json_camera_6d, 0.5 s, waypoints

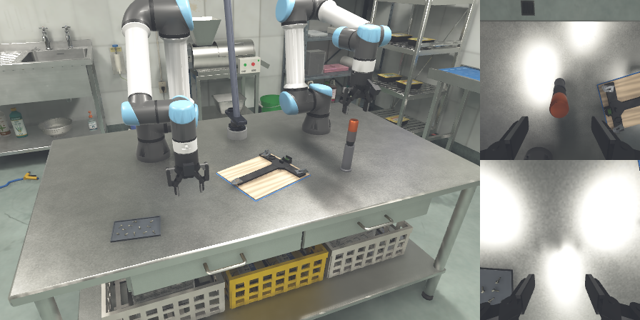R -169 97 1123, 1 88 48, 96 -14 24, 71. L 439 -191 1275, 0 88 48, -94 17 -31, 85. Camera 700, 0 -88 -48
{"right": {"position": [-0.169, 0.097, 1.123], "rotation": [-0.278, -0.457, 0.845, 0.961, -0.137, 0.242], "gripper": 0.071}, "left": {"position": [0.439, -0.191, 1.275], "rotation": [0.349, 0.449, -0.823, -0.937, 0.168, -0.306], "gripper": 0.085}}

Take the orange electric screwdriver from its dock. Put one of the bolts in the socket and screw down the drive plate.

{"right": {"position": [-0.253, 0.133, 1.062], "rotation": [-0.195, -0.466, 0.863, 0.981, -0.094, 0.171], "gripper": 0.081}, "left": {"position": [0.439, -0.191, 1.275], "rotation": [0.349, 0.449, -0.822, -0.937, 0.169, -0.306], "gripper": 0.085}}
